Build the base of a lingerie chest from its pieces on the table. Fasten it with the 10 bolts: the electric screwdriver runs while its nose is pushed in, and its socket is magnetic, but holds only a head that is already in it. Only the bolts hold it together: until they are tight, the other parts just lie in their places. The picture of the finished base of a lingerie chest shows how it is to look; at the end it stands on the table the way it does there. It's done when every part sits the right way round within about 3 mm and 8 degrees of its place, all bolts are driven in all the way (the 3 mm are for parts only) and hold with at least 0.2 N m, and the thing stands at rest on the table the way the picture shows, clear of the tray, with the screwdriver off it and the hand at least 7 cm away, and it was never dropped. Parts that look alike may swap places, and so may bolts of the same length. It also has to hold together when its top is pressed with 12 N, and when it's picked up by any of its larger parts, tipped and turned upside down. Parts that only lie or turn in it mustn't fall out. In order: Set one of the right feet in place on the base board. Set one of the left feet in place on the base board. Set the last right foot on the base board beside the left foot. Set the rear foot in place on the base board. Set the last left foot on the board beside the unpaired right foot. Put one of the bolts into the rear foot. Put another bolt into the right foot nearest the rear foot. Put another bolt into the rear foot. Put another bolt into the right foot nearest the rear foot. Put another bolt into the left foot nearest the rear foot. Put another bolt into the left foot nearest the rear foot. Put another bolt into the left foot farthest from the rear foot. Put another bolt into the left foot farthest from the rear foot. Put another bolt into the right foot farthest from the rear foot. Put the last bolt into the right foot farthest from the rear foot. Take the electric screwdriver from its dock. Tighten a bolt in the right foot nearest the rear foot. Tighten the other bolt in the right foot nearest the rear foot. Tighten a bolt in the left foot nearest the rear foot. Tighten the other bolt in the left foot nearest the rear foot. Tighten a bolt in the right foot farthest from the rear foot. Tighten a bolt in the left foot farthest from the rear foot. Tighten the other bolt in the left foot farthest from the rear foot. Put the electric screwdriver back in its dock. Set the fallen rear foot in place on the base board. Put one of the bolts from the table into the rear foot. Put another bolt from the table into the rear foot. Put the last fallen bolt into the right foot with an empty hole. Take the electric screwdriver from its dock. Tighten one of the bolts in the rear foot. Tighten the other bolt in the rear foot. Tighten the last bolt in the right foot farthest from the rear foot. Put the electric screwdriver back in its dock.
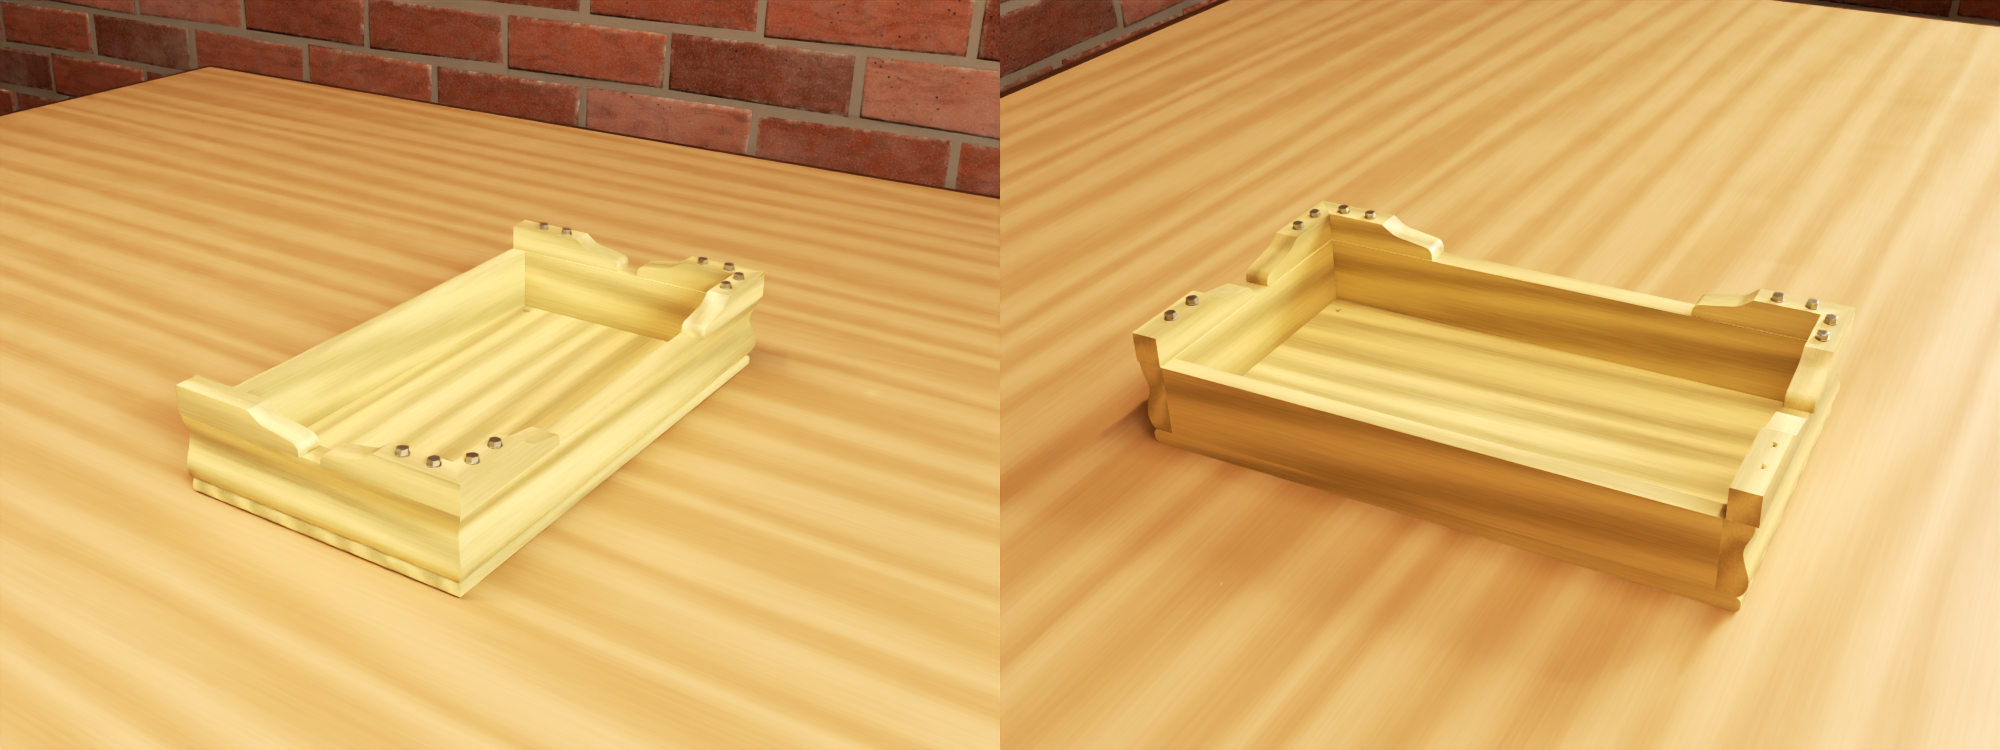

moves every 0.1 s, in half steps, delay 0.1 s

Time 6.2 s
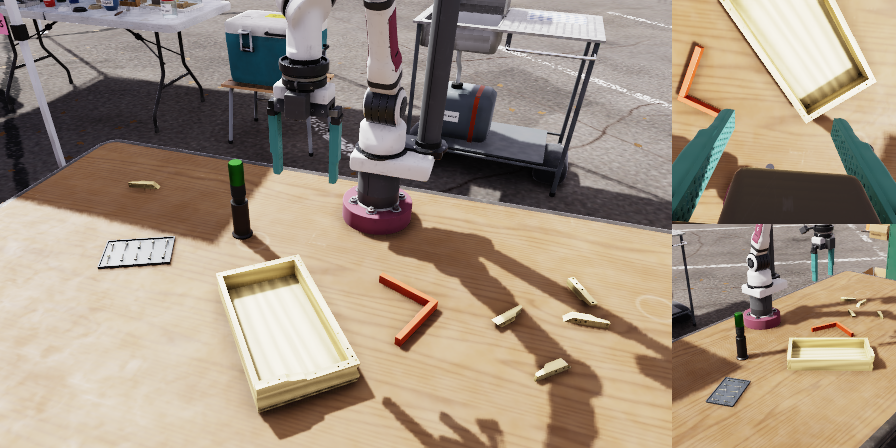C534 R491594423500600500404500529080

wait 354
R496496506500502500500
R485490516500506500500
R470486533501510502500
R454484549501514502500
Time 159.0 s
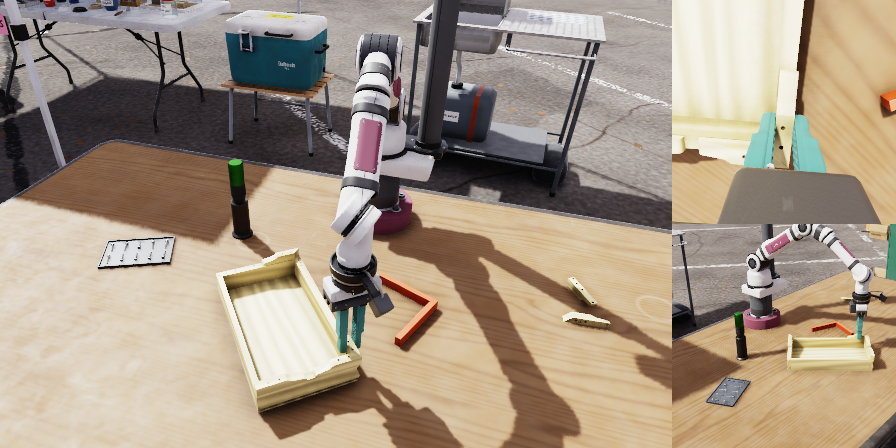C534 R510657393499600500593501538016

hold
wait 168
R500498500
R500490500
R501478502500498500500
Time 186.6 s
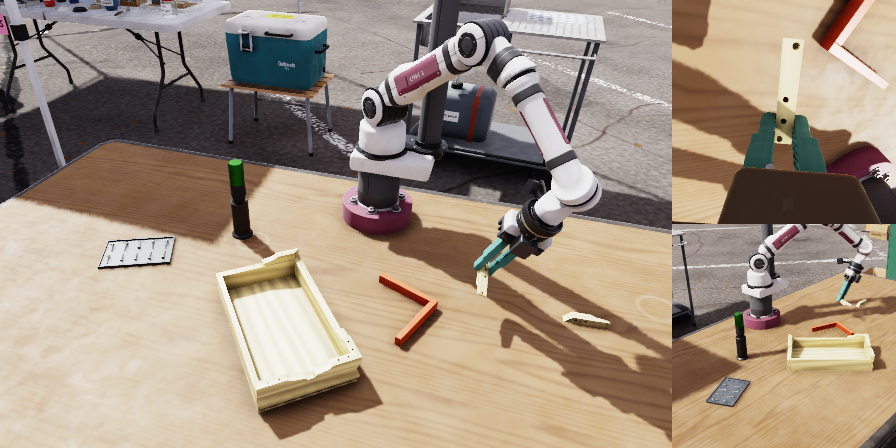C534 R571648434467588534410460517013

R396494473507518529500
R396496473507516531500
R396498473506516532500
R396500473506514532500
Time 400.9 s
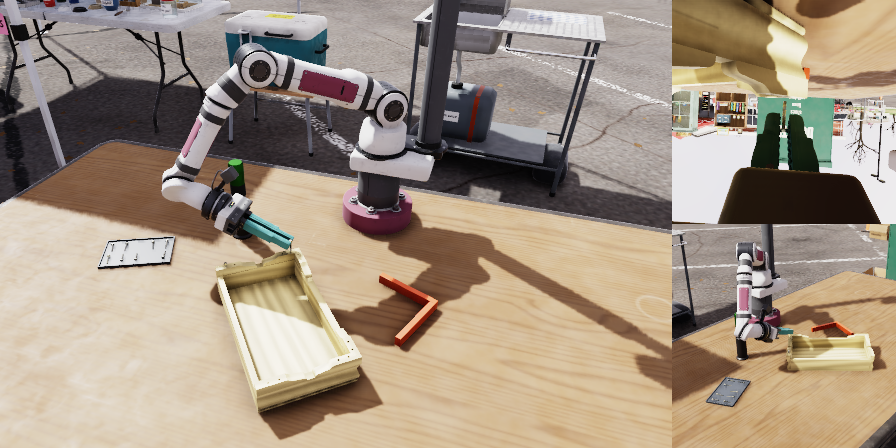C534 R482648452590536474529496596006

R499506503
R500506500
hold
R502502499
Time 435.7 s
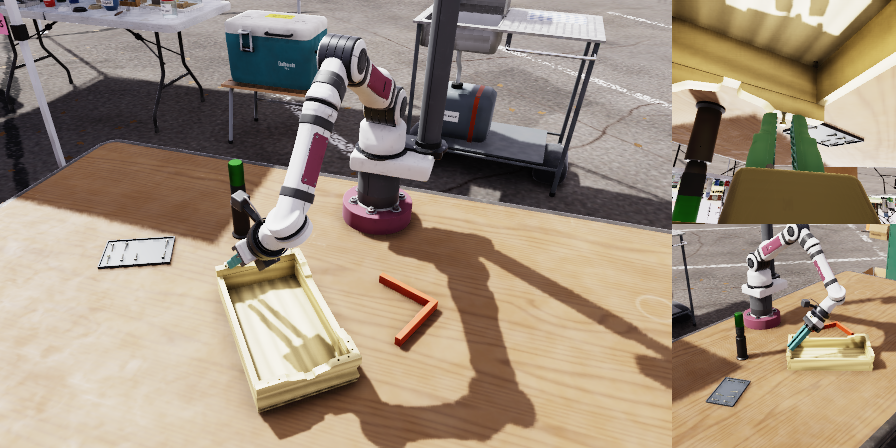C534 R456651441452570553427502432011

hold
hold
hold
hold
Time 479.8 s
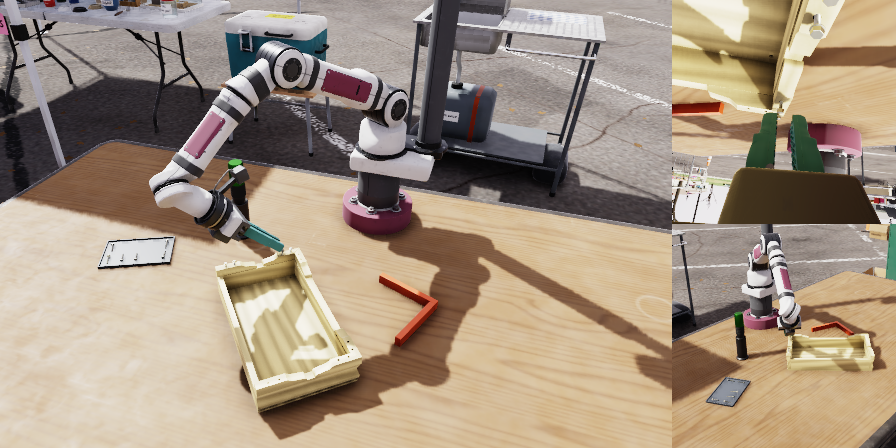C534 R475647452565570532452505587011

R439466525449482502500
R422476531440478505500
R415486534437474509500
R411496536436470511500
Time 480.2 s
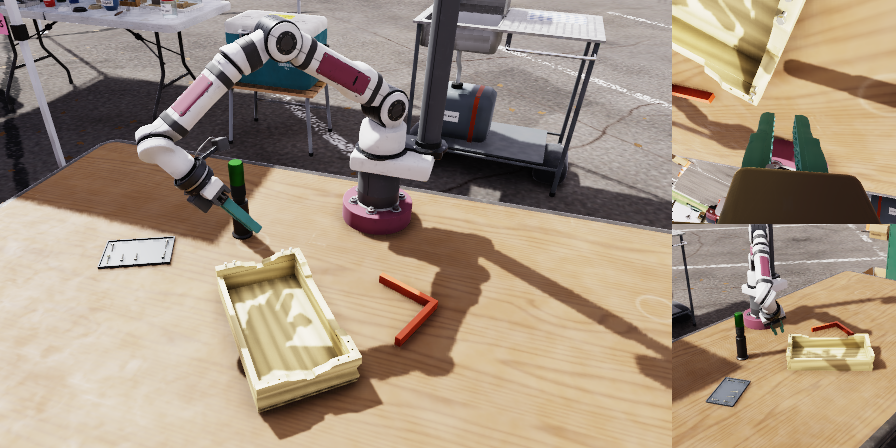C534 R462641457560579512441534573015

R407500537436468518500
R407506537438470521503
R407512537437470526500
R406518535441468531500
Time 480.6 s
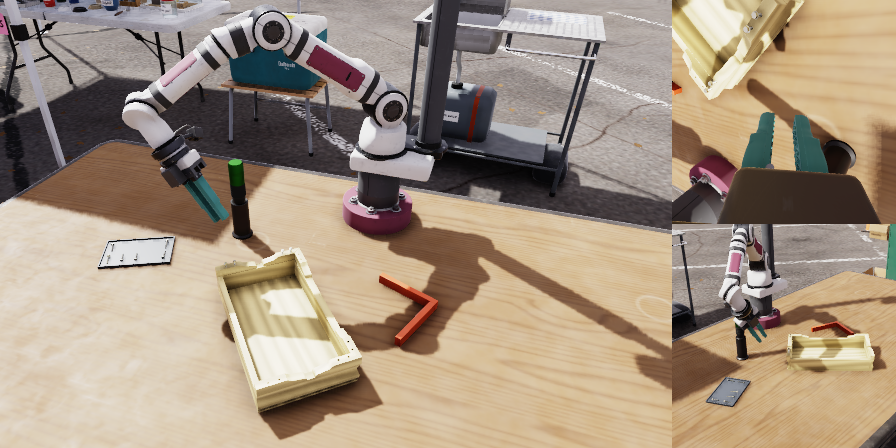C534 R444641464550585486423552538018

R406522533442468534497
R408530534446468537500
R412540533445470542500
R421548530450472544497
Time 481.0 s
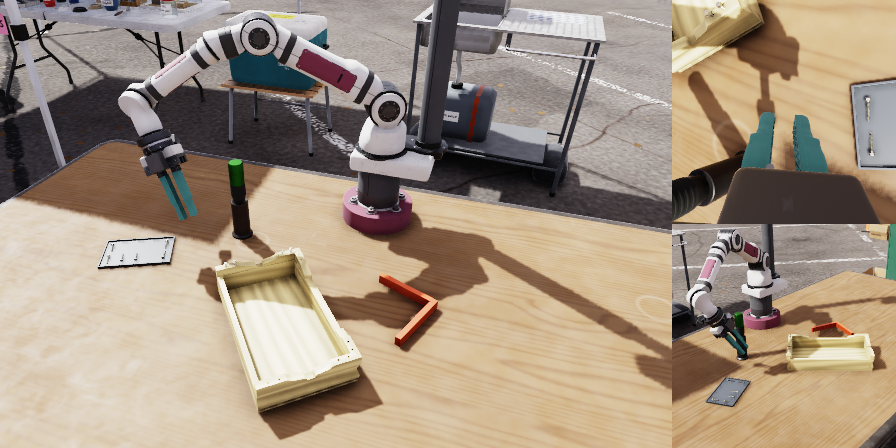C534 R425646471536585461408539499015

R431556526455474545500
R446556520465480539500
R462552512476486533500
R477540507485492523500
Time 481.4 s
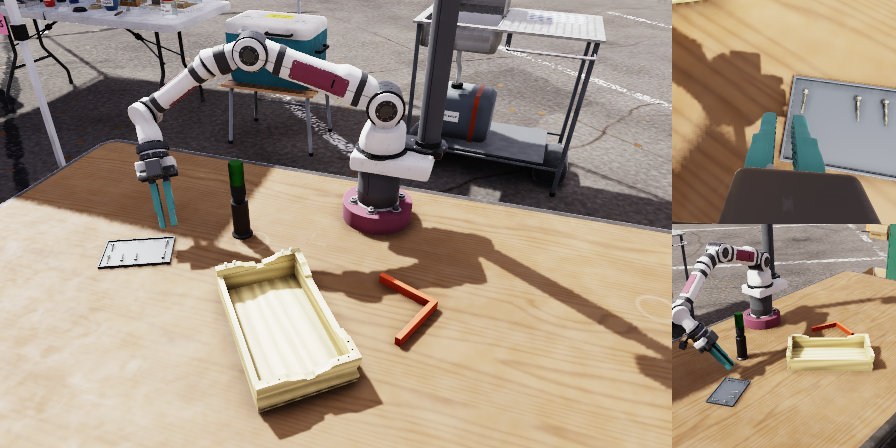C534 R412656477522579443404509475012

R490528502492498512500
R496514501
R500506500
hold
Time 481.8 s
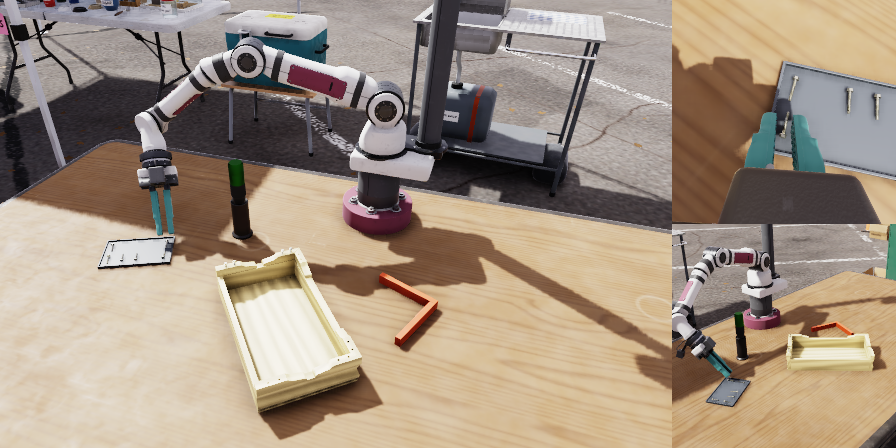C534 R410661477517577439404500473012

hold
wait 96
R500502500
R498510501500498500500
R498518501
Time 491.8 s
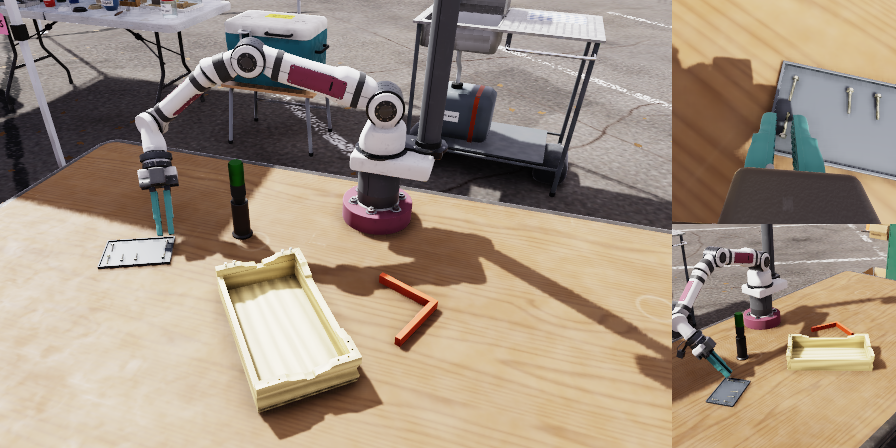C534 R410662477517577439404500473012

R500522500
R500516500
R500510500
R497504499
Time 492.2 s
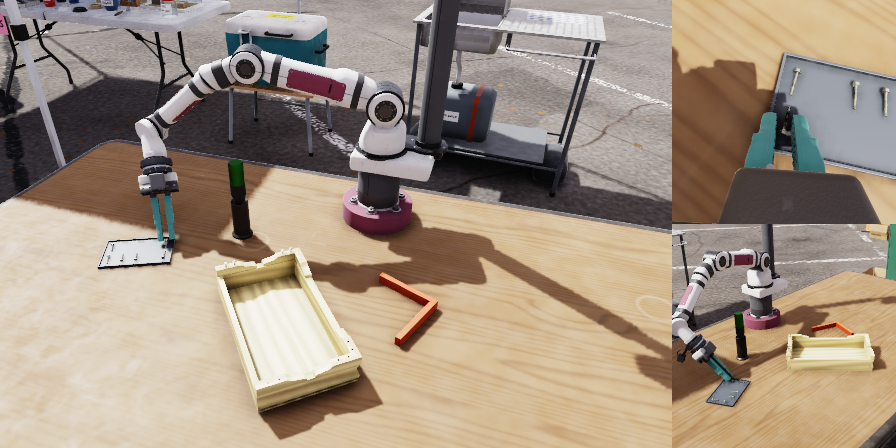C534 R410665477518577439404500472012

R496502500
R493500498
R490502497
R490502497
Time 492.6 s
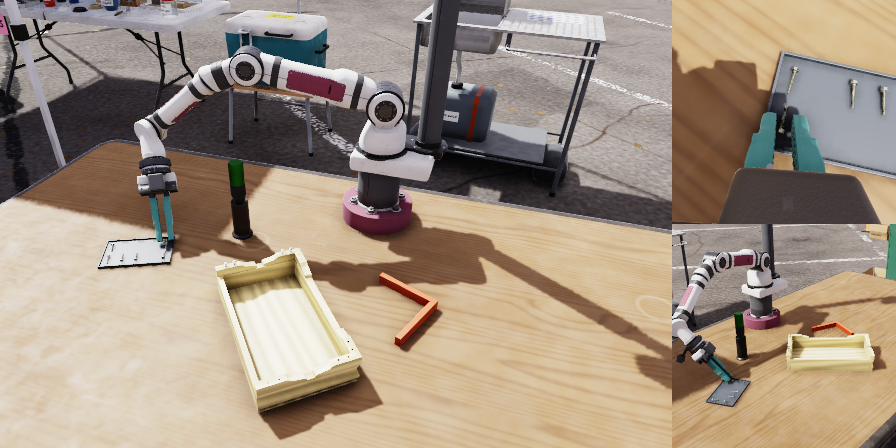C534 R409665477518577439404500472012

R495506498
R497508499
R500506500
R500504500500500500495
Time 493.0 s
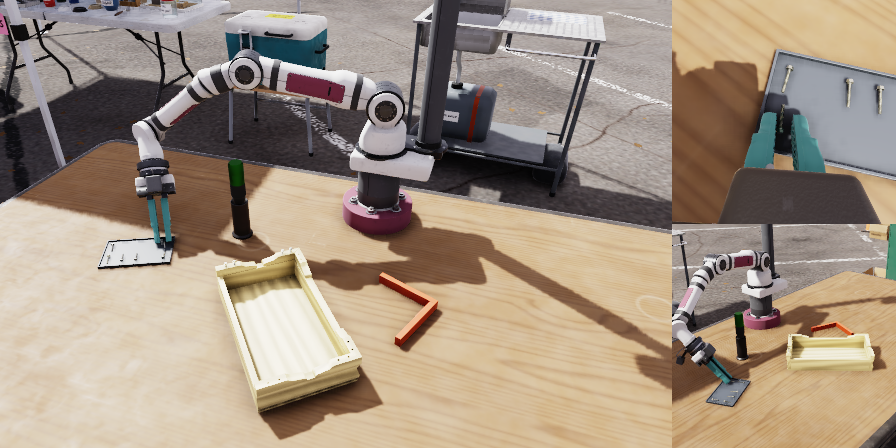C534 R408666477518577439404500472012

hold
hold
R500504500501500502497
hold
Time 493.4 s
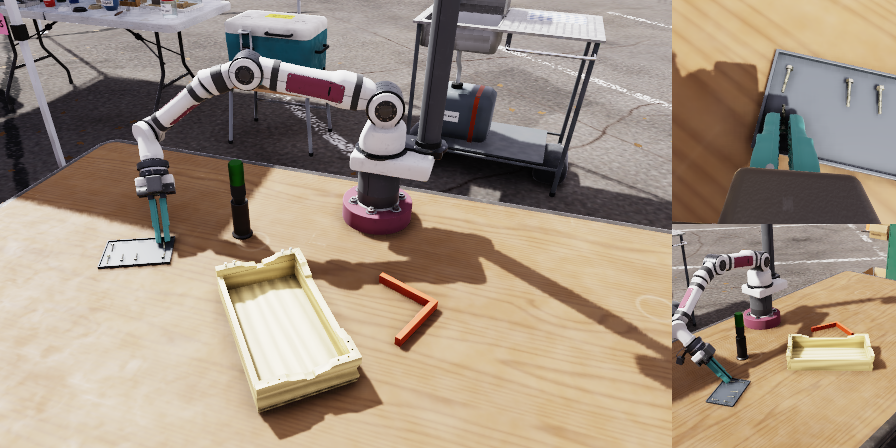C534 R408666477518577439404500472006

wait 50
R502500499502500499500
R503490501504500500500
R508476499509502501500
R516458496517502500500
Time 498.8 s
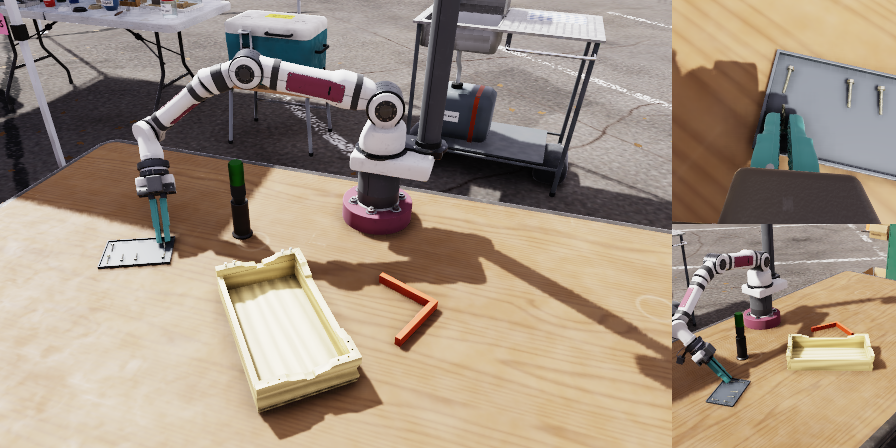C534 R409666477518578440404500472006

R529446491525502499500
R546438487536504499500
R563440481542506499500
R574446476547506500500
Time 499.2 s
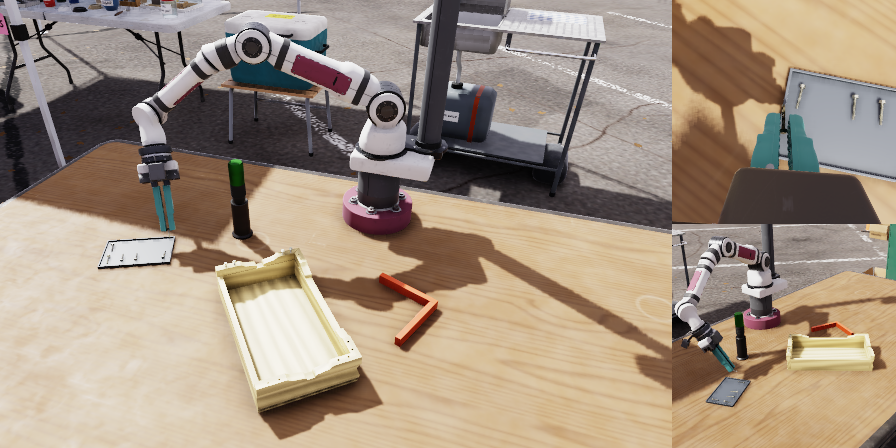C534 R414656475516587453403504475006

R584454473549506499500
R588460471549506501500
R591468470549506501500
R595474469548506503500
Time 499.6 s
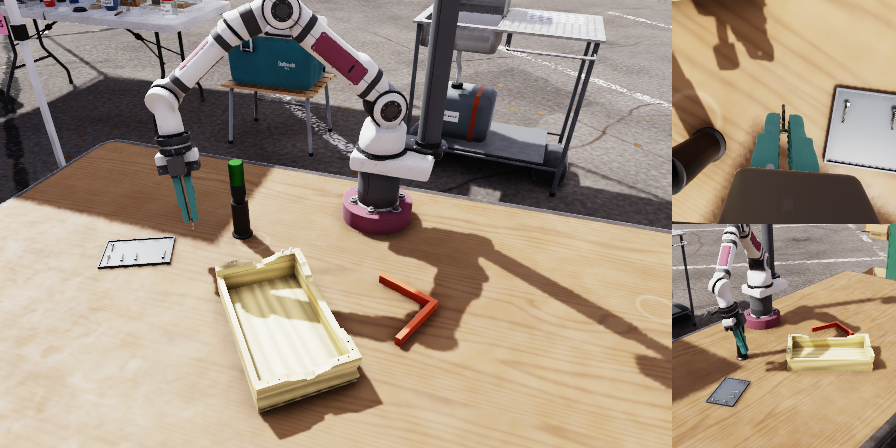C534 R431646470512598483402510483006

R597480468548508503500
R596484466549508505500
R594490467548508508500
R597494468548508508500
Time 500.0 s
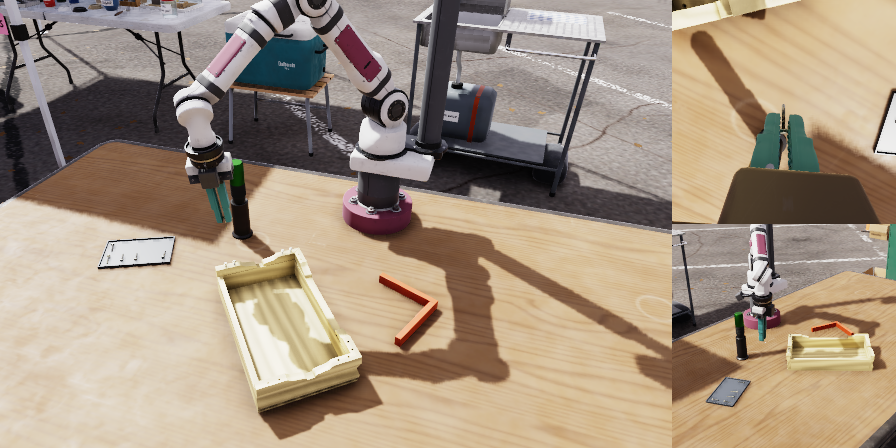C534 R450642463509598516401510492006

R597498468548508508500
R597502468547508510500
R593508469545508511500
R584516473542506510500
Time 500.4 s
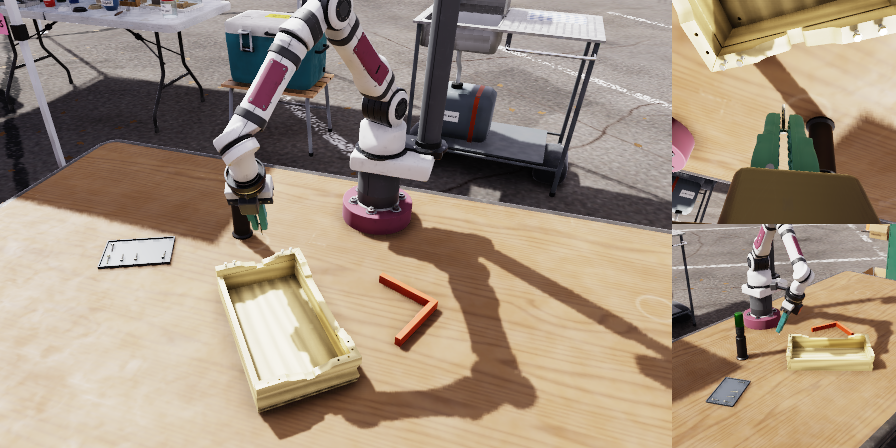C534 R469642456503588547400504499006

R572522475538506509500
R553526482529504508500
R536524489519502506500
R519518493
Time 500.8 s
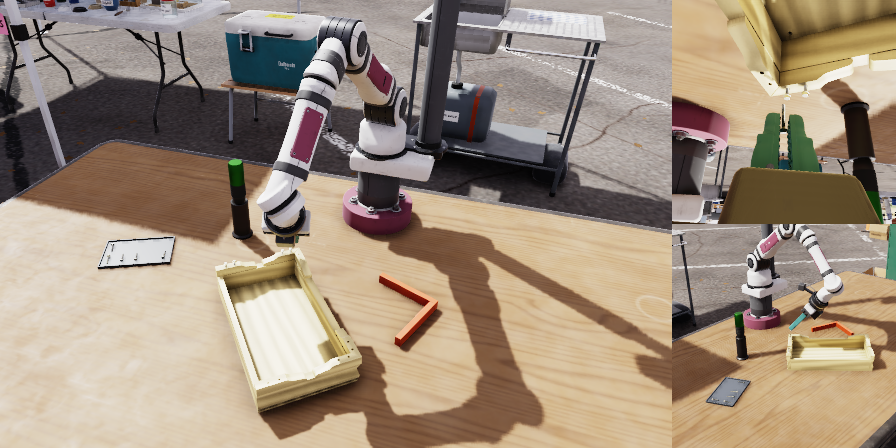C534 R483645452499573568400496503006

R507512497
hold
hold
hold
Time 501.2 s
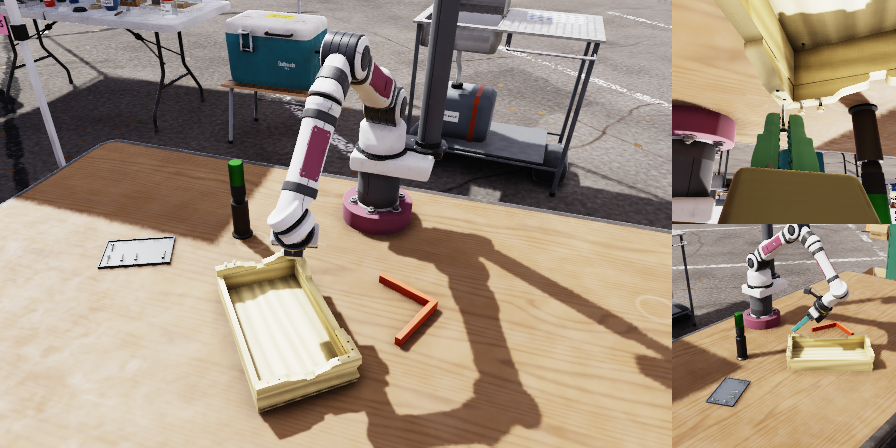C534 R486648451499571571400495503006

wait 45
R497502499
R497504499
R500506500
R500506500
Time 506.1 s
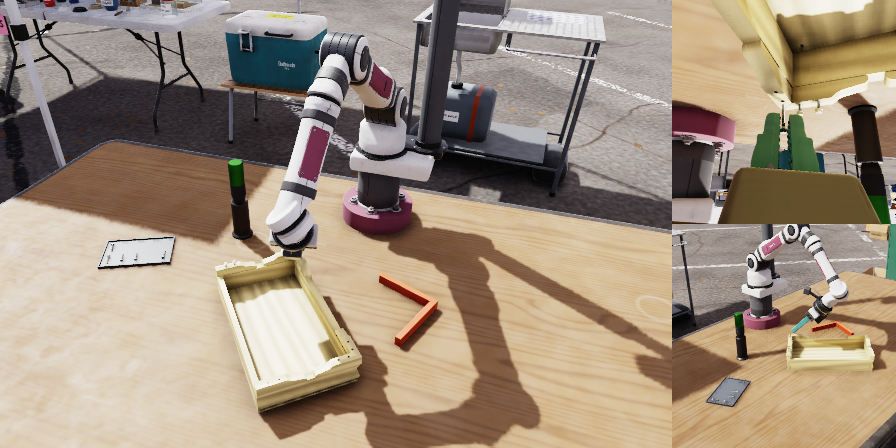C534 R485648451499571571400495503006

R500504500
R500502500
R500504500501500502500
R498504501
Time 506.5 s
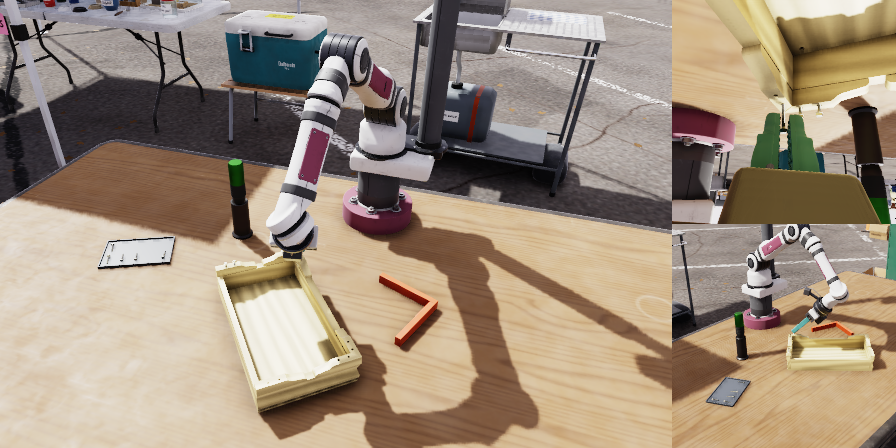C534 R486649451499571571400495503006

R498504501500500500500
R499504498
R502504499
hold
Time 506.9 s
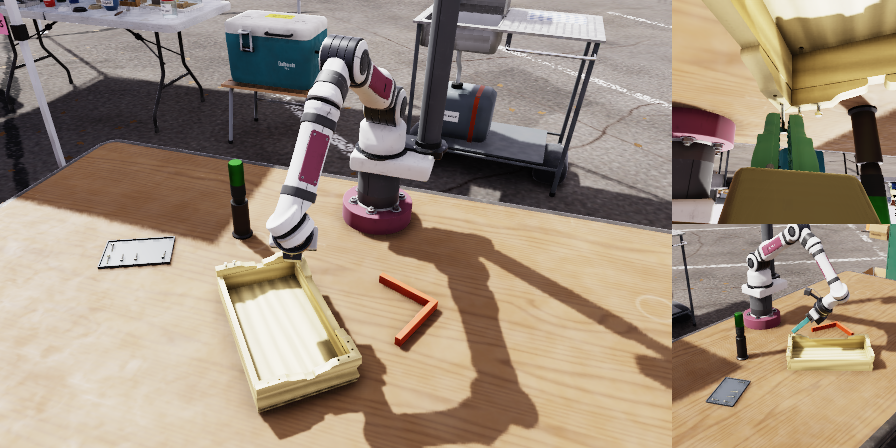C534 R485649451499570572400495503006

R501502502
R500504500
hold
hold
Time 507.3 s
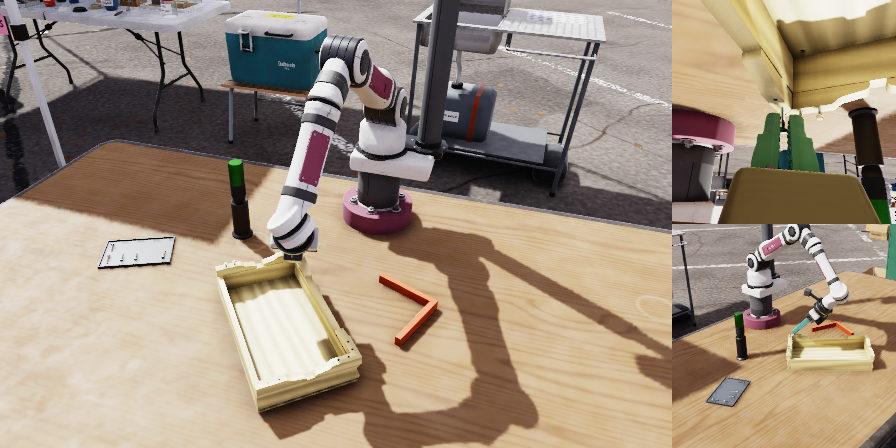C534 R486650451499570571400495503006

hold
hold
hold
R498500501500500500507
R500502500
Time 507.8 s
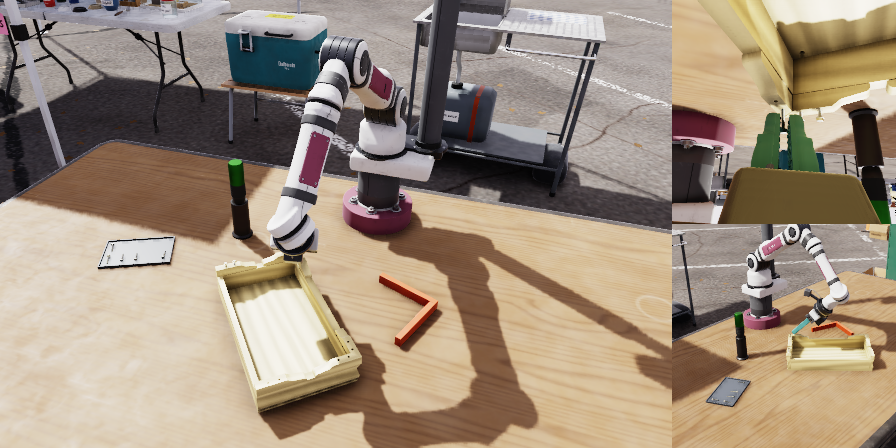C534 R486650451499570571400495503006

R500504500
R500504500
R500504500500500500514
R500502500500500500505
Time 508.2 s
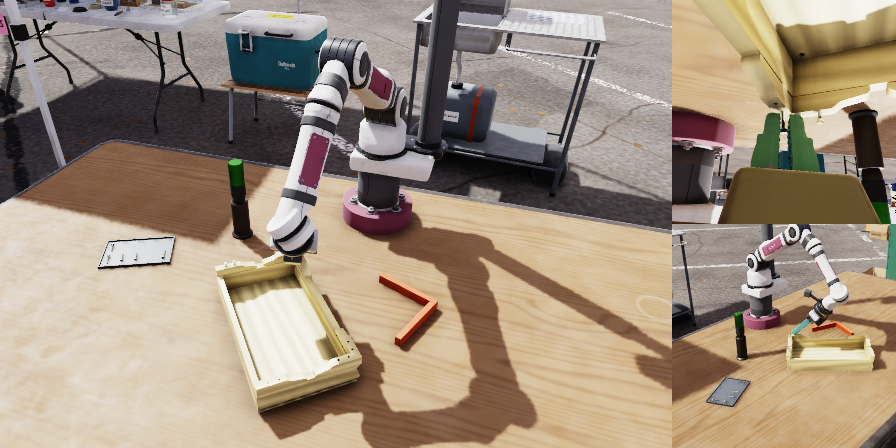C534 R486651451499570571400495503013

R500500500500500500497
R500500500500500500497
hold
hold
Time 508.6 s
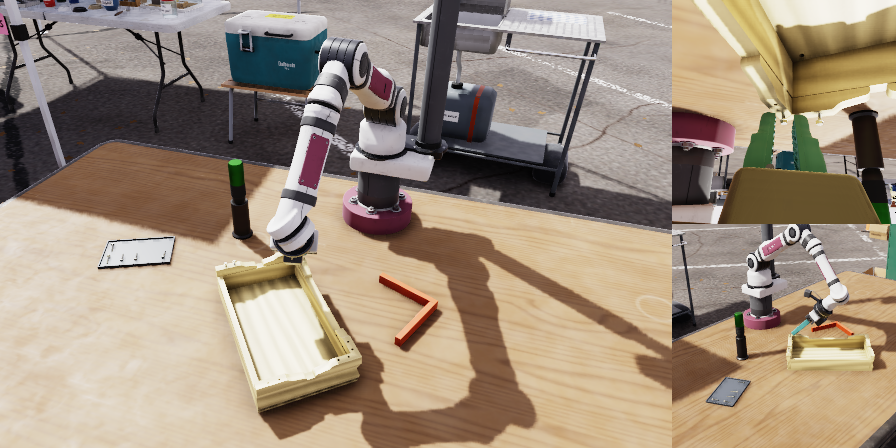C534 R486651451499570571400495503015

R500500500500500500497
hold
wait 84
R500498500
R497490499498502501500
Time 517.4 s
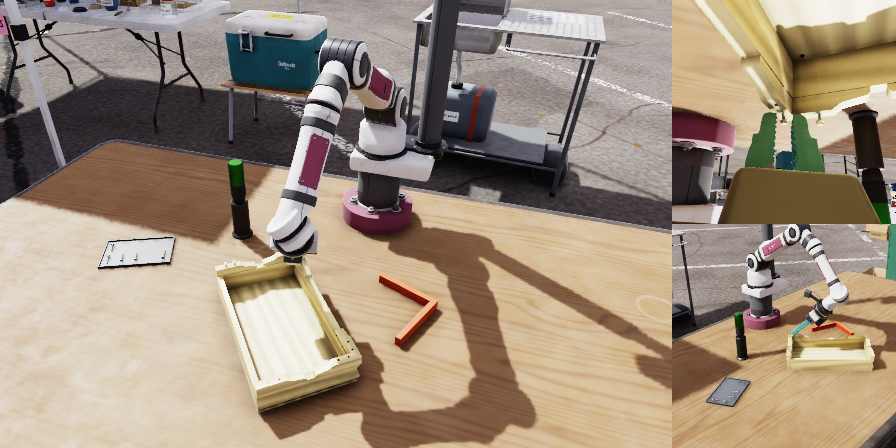C534 R486651451499570571400495503012

R494482500500504504500
R484474502496512512500
R472468504493522520500
R453468507488534530500
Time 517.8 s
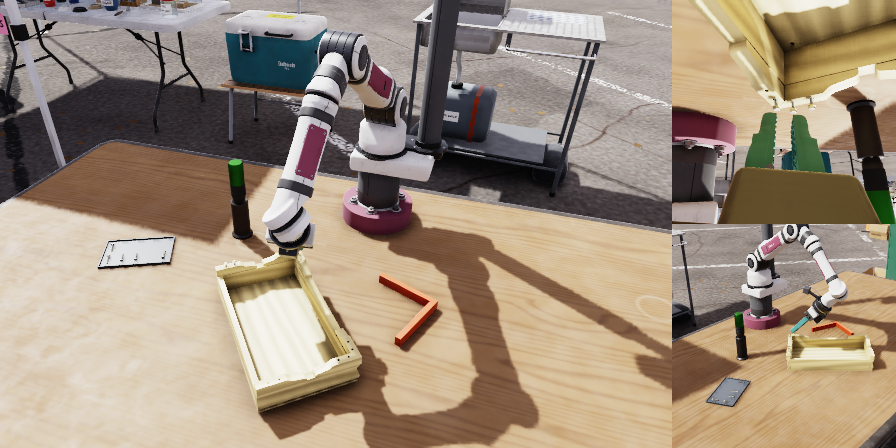C534 R483647451499572570401489509012

R437470509485544540500
R425478511483552545500
R419486511481556546500
R416492510480558544500
